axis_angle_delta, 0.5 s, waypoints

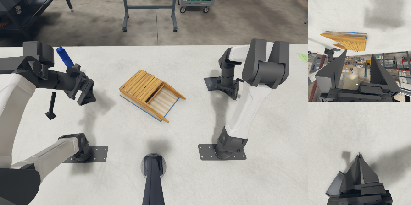R 338 -446 774, -26 -29 -92, -75 66 1, 6. L 247 256 940, 45 -48 -75, 75 66 3, 70. Camera -90 -1 1392, 55 -1 -84, -2 -100 0

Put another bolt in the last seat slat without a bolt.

right position: 0.4 0.4 1.4; rotation: 0.71 -0.61 -0.35 0.4; gripper: 0.0
left rotation: 0.58 -0.39 -0.72 0.1
